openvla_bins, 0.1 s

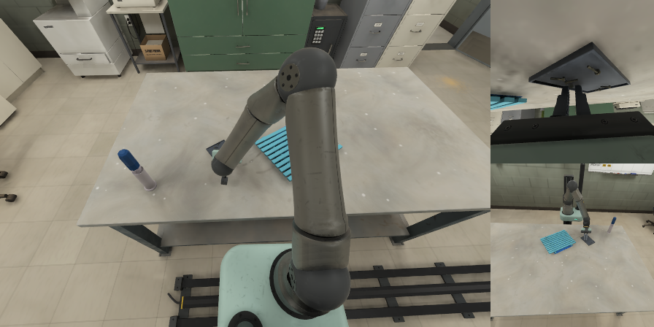R -67 -54 832, 2 -25 97, -100 -2 1, 10. Base. Camera 670, 0 -57 -82

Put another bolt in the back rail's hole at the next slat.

128 128 128 128 128 128 23 128 128 128
